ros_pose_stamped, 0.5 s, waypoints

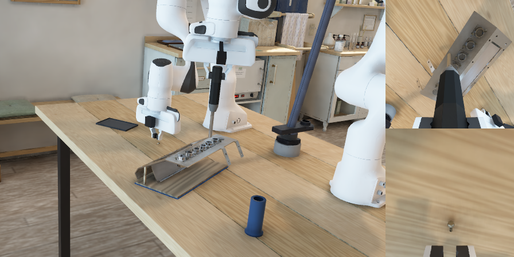R 431 -257 35, 0 0 -100, -28 96 0, 11. L 475 132 353, -1 -3 -100, 84 -54 0, 28. Camera 1229 1119 595, -54 -78 -31, -83 55 8
right_pose: {position: {x: 0.4311, y: -0.2566, z: 0.0354}, orientation: {x: -0.143, y: 0.990, z: -0.002, w: 0.001}}
right_gripper: {position: 0.0112}
left_pose: {position: {x: 0.4751, y: 0.1316, z: 0.3534}, orientation: {x: 0.879, y: 0.478, z: -0.011, w: 0.009}}
left_gripper: {position: 0.0279}

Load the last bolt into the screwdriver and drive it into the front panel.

right_pose: {position: {x: 0.4310, y: -0.2552, z: 0.0241}, orientation: {x: -0.151, y: 0.988, z: 0.003, w: 0.001}}
left_pose: {position: {x: 0.4751, y: 0.1314, z: 0.3543}, orientation: {x: 0.878, y: 0.478, z: -0.011, w: 0.009}}
left_gripper: {position: 0.0000}
